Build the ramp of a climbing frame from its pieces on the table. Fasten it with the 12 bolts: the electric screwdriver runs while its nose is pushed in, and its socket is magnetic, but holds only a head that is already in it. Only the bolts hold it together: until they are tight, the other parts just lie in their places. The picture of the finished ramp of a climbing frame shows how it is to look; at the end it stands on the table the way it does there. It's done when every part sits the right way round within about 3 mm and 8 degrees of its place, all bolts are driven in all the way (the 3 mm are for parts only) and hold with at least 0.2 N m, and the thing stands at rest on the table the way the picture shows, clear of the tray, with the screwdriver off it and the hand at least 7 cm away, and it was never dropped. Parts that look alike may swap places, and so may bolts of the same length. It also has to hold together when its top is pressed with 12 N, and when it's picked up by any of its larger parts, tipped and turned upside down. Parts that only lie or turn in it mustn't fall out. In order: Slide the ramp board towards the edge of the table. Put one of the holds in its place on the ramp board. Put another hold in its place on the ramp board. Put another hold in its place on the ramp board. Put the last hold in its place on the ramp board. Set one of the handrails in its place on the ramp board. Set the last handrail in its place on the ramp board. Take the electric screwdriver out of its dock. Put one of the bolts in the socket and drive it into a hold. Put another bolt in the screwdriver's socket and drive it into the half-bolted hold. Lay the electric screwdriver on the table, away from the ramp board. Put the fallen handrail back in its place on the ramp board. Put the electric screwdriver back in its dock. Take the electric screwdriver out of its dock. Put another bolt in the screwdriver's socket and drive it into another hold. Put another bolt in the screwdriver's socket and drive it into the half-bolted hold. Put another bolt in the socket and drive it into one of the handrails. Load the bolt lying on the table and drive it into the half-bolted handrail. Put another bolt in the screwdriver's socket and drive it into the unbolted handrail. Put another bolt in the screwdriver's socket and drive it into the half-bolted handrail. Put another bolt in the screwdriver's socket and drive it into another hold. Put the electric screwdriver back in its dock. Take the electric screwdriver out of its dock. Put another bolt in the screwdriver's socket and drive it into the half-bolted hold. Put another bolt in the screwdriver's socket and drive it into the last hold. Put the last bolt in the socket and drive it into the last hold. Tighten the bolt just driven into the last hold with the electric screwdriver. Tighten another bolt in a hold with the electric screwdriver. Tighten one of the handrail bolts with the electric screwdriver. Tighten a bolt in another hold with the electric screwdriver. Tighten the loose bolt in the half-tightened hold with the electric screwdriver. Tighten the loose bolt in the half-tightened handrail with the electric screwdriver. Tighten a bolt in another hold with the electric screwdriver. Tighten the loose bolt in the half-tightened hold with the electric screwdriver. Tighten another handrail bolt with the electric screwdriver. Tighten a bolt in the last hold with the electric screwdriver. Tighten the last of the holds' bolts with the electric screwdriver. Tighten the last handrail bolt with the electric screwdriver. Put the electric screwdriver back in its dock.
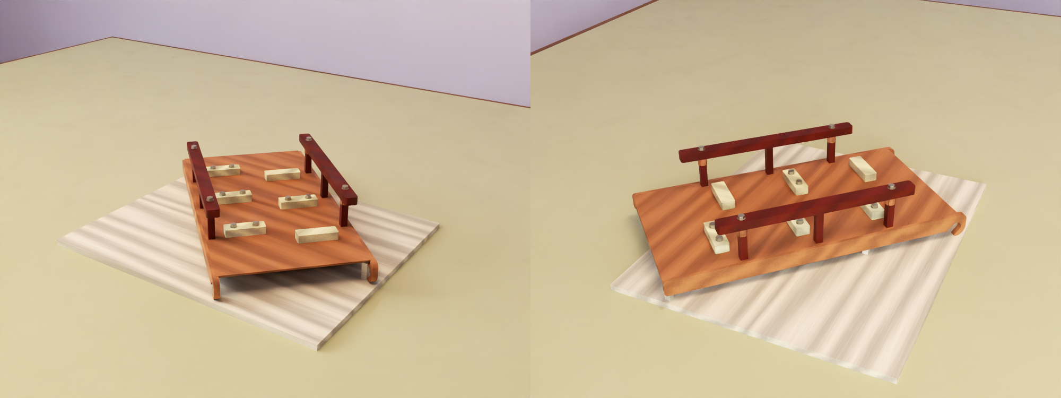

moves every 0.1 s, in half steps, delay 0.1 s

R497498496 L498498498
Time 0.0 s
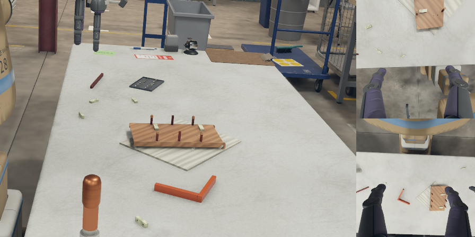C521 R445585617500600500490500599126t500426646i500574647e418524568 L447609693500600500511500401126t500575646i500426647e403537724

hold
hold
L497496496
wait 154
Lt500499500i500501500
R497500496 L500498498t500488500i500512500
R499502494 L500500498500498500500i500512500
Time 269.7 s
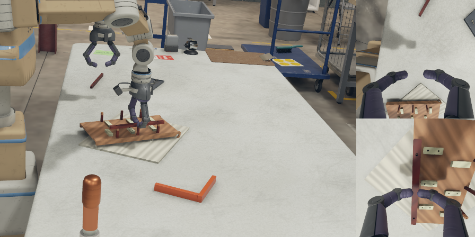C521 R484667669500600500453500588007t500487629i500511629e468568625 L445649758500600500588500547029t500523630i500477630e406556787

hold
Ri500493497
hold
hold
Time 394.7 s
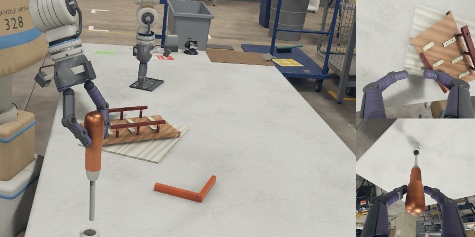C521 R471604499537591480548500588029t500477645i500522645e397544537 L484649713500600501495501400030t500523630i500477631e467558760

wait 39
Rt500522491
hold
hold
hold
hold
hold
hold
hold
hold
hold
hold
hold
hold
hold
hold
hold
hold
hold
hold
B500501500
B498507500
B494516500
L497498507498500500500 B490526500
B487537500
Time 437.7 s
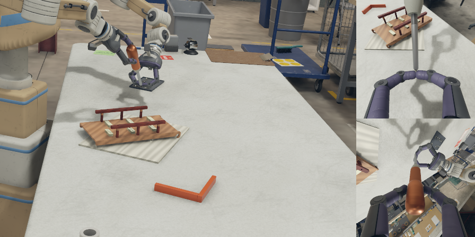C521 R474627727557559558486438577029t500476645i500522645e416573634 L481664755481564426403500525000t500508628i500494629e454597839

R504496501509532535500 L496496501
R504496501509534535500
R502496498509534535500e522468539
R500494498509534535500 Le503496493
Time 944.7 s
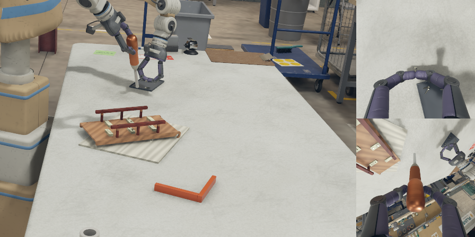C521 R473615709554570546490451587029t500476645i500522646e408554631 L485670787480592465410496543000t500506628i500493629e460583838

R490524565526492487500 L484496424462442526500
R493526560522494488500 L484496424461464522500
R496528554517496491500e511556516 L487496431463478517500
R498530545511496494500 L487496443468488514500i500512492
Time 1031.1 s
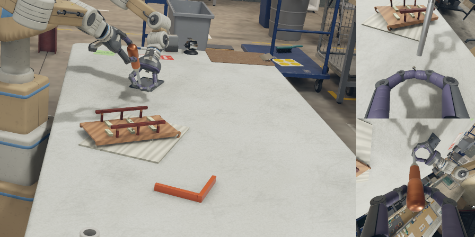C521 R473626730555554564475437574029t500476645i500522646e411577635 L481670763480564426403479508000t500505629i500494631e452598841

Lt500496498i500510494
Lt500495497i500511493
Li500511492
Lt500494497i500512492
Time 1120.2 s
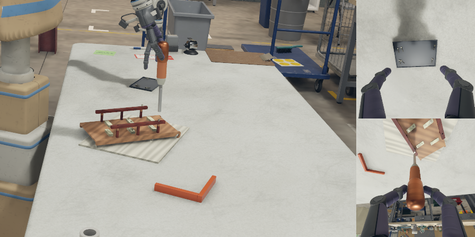C521 R498610679545589497512498599029t500476645i500522646e421541654 L488657818500600500533500595102t500559646i500440647e456565854

L496508446500516500500t500495500i500511500
L495512418500524500500t500497500i500511499
L493516400500528500500t500496500i500511496
L492518392500532498500t500494500i500511490
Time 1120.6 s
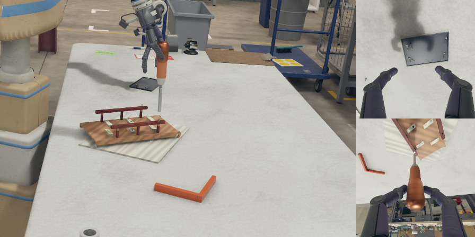C521 R498610679545589497512498599029t500476645i500522646e421541654 L488660806500600500544500590081t500551646i500454646e459567847

L493520389500534498500t500492497i500513485
L493520389500534498500t500491494i500511488
L493518389500532500500t500492491i500510493
L493518389500532500500t500490489i500510498
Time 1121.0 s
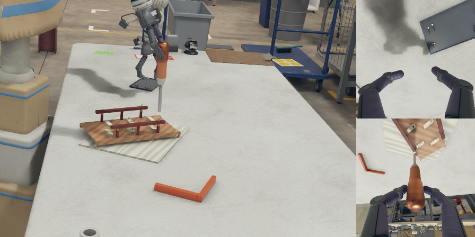C521 R498610679545589497512498599029t500476645i500522646e421541654 L487665783500600500564500577055t500541642i500470632e465571828

L491518388500532498500t500490489i500513499
L490520396500532498500t500492493i500512500
R496496501 L492522402500528498500t500494497i500507500
L492524428498522498500t500495500i500505500
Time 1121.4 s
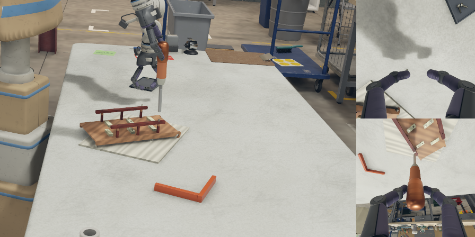C521 R498610678545589497512497599029t500476645i500522646e421541654 L486669761499600500580500560030t500529630i500483631e464574806

L494526456498514498500t500495500i500504500
L497522482t500493500
L497514496t500488500
L498504502500500498500t500497499i500503498
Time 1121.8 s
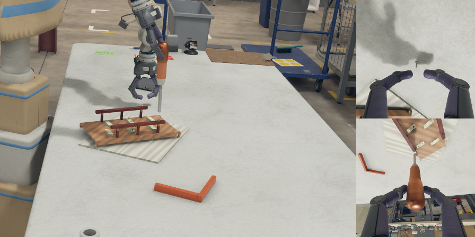C521 R498611678545589497512497599029t500476645i500522646e421541654 L485675752500600500585500553018t500522630i500487631e460578793

L498498502t500497498i500507496
Lt500495496i500512493
Lt500493496i500511493
Lt500493497i500507496
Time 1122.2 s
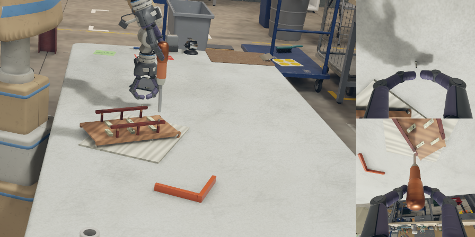C521 R498611678545589497512497599029t500476645i500522646e421541654 L485675752500600500585500553002t500515627i500496626e460579792

Lt500500504i500490506
Lt500501504
hold
hold
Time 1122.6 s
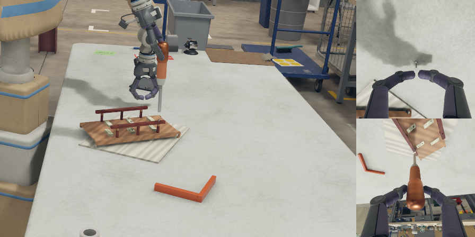C521 R498611678545589497512497599029t500476645i500522646e421541654 L485675752500600500585500553006t500513630i500490630e460579792

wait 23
L496500503
L497506505500502500500
L497516505500504500500
L495524505500506500500
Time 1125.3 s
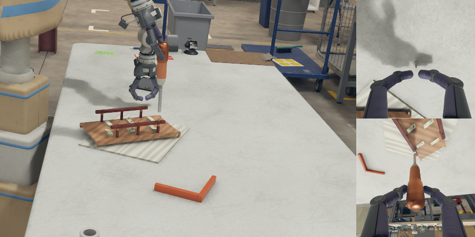C521 R498611678545589497512497599029t500476645i500522646e421541654 L485676752500600500585500553009t500513630i500488631e460579792

L495528505500506500500
L497524505500506498500
L497516505500504498500
L496508503
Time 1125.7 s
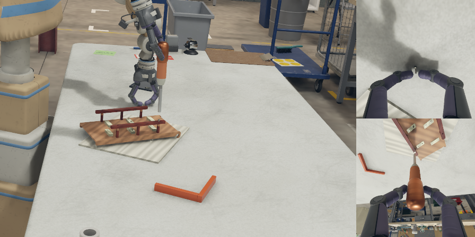C521 R498611678545589497512497599029t500476645i500522646e421541654 L485682753500600500587500549009t500513630i500488631e458583791

L496502503t500499500i500501500
L496504503
Lt500498499i500502499
Lt500497499i500505498
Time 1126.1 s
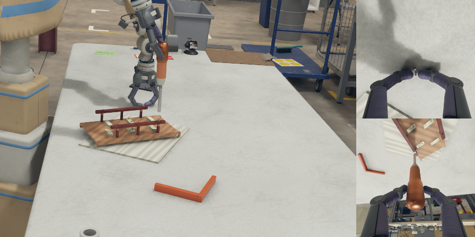C521 R498611678545589497512497599029t500476645i500522646e421541654 L485683753501600500587500549008t500512629i500488630e458583791

Lt500495498i500508497
Li500506498
L494500503t500496499i500507497
L494500503t500498501i500502500
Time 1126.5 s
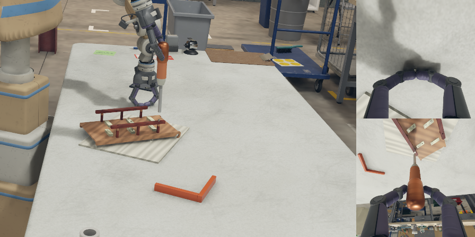C521 R498611678545589497512497599029t500476645i500522646e421541654 L486683753501600500587500549000t500509627i500494627e458584790

L494502503t500497500i500504499
Lt500495498i500508496
Li500509495
Lt500493497i500510495
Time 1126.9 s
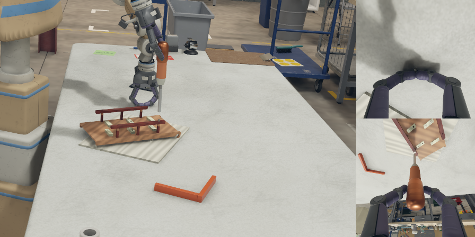C521 R498611678545589497512497599029t500476645i500522646e421541654 L486683753501600500587499549000t500508627i500493628e458584790

hold
hold
hold
L493500503
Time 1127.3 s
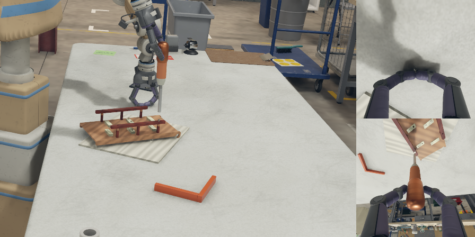C521 R498611678545589497512497599029t500476645i500522646e421541654 L486683753501600500587500549000t500508627i500494628e458584790

L493496503
L493490503
L494486503t500494497i500510494
L496486503i500511493
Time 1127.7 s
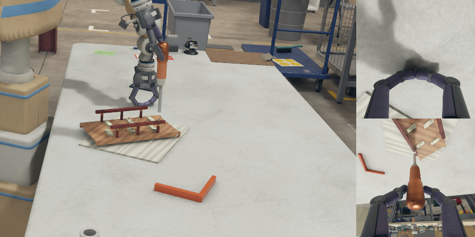C521 R498611678545589497512497599029t500476645i500522646e421541654 L485683753500600500587500549000t500507628i500494629e458583791

L496482503500498500500
R494496503502500500500 L494472503500492500500
R493496507504500499500 L493464505500480502500
R487494517508498499500 L493464507500456502500
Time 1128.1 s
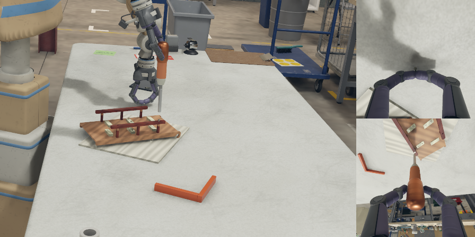C521 R498611678545589497512497599029t500476645i500522646e420541654 L485679753501600500586500551000t500507628i500494629e459581793

R479494526511496496500 L494468509500432500500e507490513
R471496538517492495500 L492476512500416500500
R464498547523490494500 L492482512500406502500
R461502554527490493500 L490488512501400504500
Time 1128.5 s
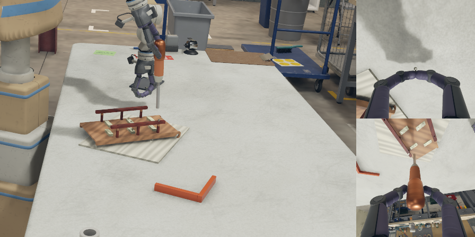C521 R495610684547588505509489599029t500476645i500522646e418542649 L484673754501600500557500582000t500507628i500494629e461579797

R460504556529490492500 L492490512500398508500
R460506556529490490500e480532459 L492494514499398516500e501504504
R460508556529488490500 L495494517495392525500e506490509
R460510558528488489500 L497490517490390532500
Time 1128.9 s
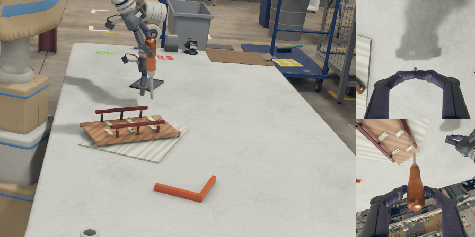C521 R488612695551582525502470595029t500476645i500522646e414548639 L483672757495600498490501599000t500507628i500494629e462581800

R462510558528490489500 L495490517482390536500e505514558
R461514560528490489500 L492496520475390537500
R459514563528490489500 L492494520468394535500
R459516565528490487500 L490494520464404533500
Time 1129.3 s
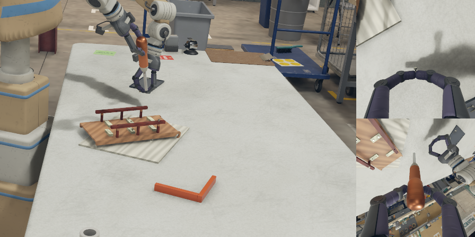C521 R480614707555571544492452588029t500476645i500522646e410557633 L482671759480595477422499563000t500507628i500494629e463584812

R463520562526492487500 L490494520461420530500
R470524557522494490500 L491496516460446526500
R477528551517496493500 L493496516459468522500
R487530541511498494500 L494498511463484519500i500511492
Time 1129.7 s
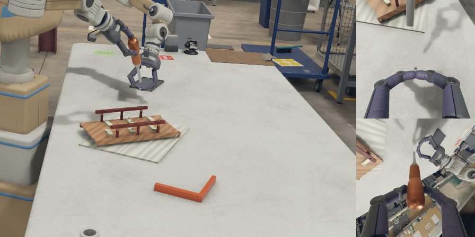C521 R473619721558558558483439578029t500476645i500522646e408570630 L480670762483581444402488513000t500507628i500494629e456595837

R496528531507498497500 L496498509470492514500
R498524523 L495498505481496508500t500495497
R499514516 L496496503
R498506511
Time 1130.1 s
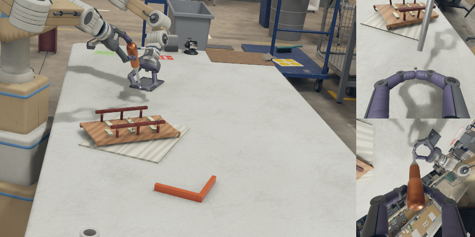C521 R473624727558553562480436574029t500476645i500522646e409579634 L480670763481566428402480508000t500507628i500494629e452599841

L496496501498500500500
R498496500
hold
hold
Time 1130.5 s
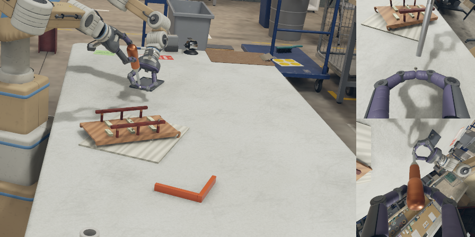C521 R473626729558553562480435574029t500476645i500522646e410580635 L480670764480564426403479508000t500507628i500494629e451599841

hold
hold
hold
Lt500497499i500508494
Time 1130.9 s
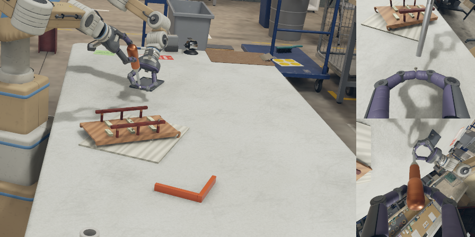C521 R473626729558553562480435574029t500476645i500522646e410580635 L480670764480564426402479508000t500507628i500494629e451599841

Lt500500501i500504497
Lt500501502i500502498
Lt500501501
Lt500499501i500504497
